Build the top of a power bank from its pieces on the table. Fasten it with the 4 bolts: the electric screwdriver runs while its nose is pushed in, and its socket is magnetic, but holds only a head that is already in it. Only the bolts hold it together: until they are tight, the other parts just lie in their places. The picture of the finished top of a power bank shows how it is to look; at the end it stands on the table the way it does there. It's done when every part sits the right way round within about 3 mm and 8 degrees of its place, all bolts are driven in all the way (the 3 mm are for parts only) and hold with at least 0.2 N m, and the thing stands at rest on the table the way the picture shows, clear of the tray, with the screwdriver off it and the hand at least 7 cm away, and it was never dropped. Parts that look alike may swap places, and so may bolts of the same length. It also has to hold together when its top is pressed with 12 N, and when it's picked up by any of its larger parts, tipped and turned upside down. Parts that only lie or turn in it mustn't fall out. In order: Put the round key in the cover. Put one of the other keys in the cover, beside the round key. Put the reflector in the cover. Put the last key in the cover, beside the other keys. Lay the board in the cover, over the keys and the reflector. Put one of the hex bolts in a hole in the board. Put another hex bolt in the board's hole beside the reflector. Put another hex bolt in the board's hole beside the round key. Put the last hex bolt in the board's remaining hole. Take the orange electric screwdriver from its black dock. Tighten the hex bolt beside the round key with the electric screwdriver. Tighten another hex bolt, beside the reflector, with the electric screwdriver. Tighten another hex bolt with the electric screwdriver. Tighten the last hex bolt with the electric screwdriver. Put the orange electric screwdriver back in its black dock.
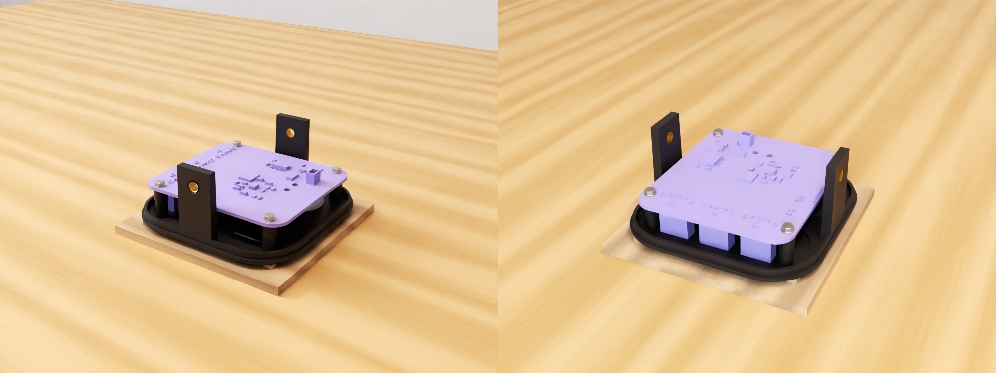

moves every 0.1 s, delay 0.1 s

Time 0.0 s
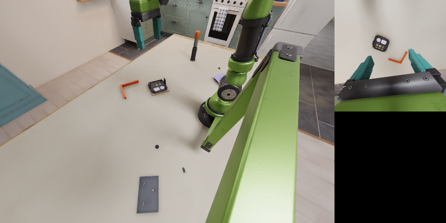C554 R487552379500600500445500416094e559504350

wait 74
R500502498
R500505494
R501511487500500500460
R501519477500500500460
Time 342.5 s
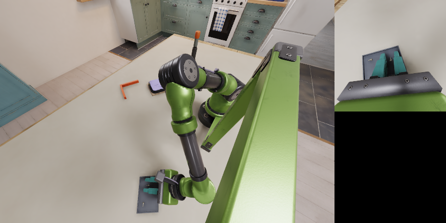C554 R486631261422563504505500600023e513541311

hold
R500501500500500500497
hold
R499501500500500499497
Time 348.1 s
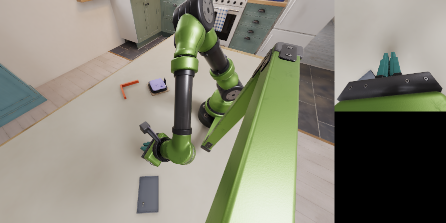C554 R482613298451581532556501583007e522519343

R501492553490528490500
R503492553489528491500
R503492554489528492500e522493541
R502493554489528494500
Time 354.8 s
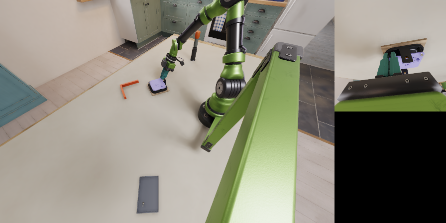C554 R496626418461591484540501408007e564520393

hold
hold
hold
hold
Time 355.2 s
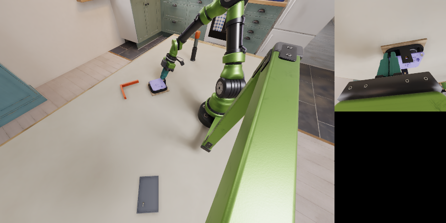C554 R496626418461591484540501408007e564520393

hold
hold
hold
hold
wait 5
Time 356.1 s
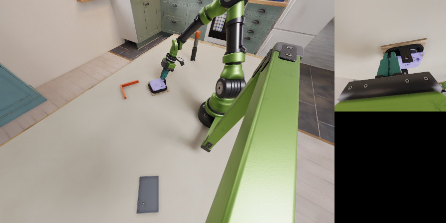C554 R496626418461591484540501408007e564520394

hold
hold
hold
hold
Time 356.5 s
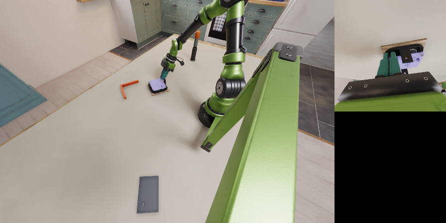C554 R496626418461591484540501408007e564520394

hold
hold
hold
R500501500
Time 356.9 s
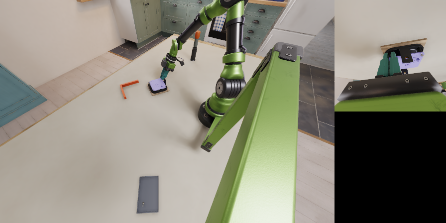C554 R496626418461591484540501408007e564520394

R500502500
R500502500500501500506
hold
R500500500500500500500
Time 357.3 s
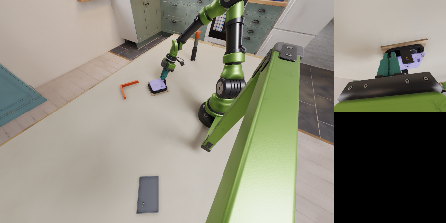C554 R496626418461591484539501408007e564520394

hold
hold
hold
hold
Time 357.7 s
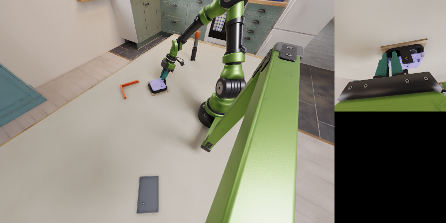C554 R496626418461591484539501408013e564520394

hold
hold
hold
hold
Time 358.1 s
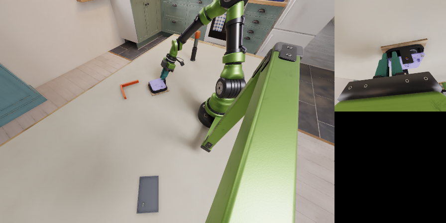C554 R496626418461591484539501408013e564520394

hold
hold
hold
hold
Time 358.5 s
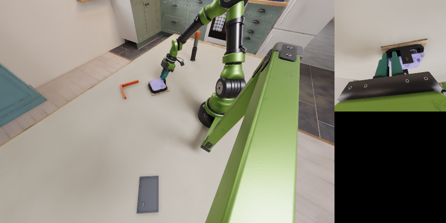C554 R496626418461591484539501408013e564520394

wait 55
R500495500
R500489499
R500479493500501499500
R500470484500503498515
R498467473501506496500
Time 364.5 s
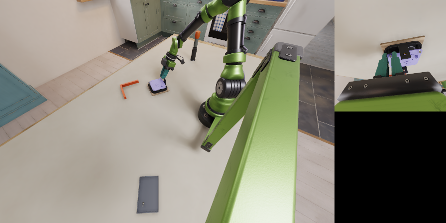C554 R496622417461591484538501408013e564518390

R496471463502509494500
R495478455502513492500
R495484452502517490500
R496489449502518488500
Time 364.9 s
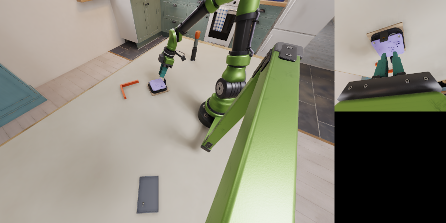C554 R495608400469595493523501403028e562505364

R496492448501519487500
R497494448500520487500
R496495448499520487500
R495497448498520487500
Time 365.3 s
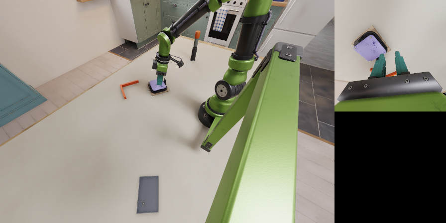C554 R494605380484599501499501400028e561504354

R495499447497520488500
R496501446495520488500
R496501445495520488500
R496502445494521488500
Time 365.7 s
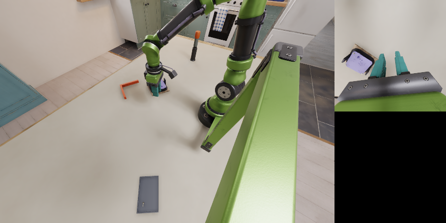C554 R492605357503600499470500405028e555505354

R496503446493521488500
R495503446492520489500
R495504445492520490500
R496505446491520491500
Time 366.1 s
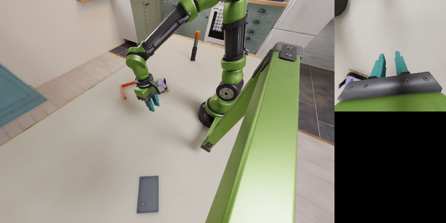C554 R491605334519597487443500418028e544508357

R496505447490520491500
R495506447489520492500e478512503
R495507447489521493500
R494507448488521494500
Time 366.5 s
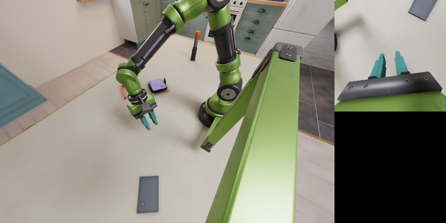C554 R489608310526591468422501438028e533513357

R494507448488520495500
R494508448487520495500
R494509448487521496500
R495510448487521498500
